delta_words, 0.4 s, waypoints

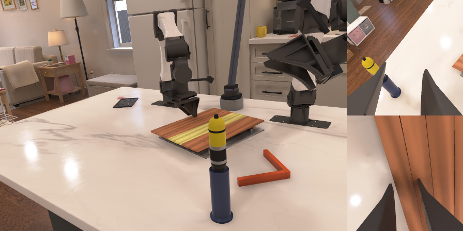R 35 358 1052, 1 100 -1, 62 -1 -79, 33. L 204 112 655, -95 31 -4, 13 51 85, 49. Camera 411, -3 32 95, 100 10 0

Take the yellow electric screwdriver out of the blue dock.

R up 20 L left 27 down 63 near 17 tipnear 25 cw 4 tipright 9 open 7
